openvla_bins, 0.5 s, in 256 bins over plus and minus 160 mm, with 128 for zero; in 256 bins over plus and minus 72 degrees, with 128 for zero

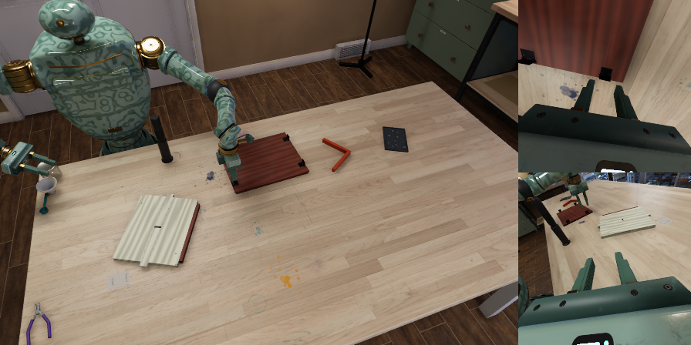R -728 -16 1192, 92 32 21, -11 74 -66, 38. L -102 3 1286, 1 67 74, 35 70 -63, 36. Base. Camera 1030, -1 -67 -74

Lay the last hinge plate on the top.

128 128 128 128 128 128 88 128 143 145 130 133 124 84 128 128 128
